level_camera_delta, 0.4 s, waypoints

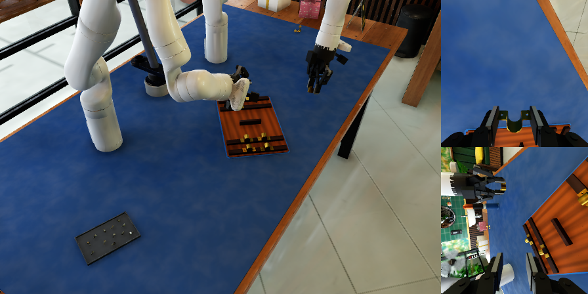R 74 665 952, 47 51 71, -29 86 -42, 32. L 337 754 1098, -14 97 -21, 26 -17 -95, 41. Camera 1617, 0 70 72, 100 0 0

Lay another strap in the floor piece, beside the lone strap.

R523512530493499504500 L401475480491459525494
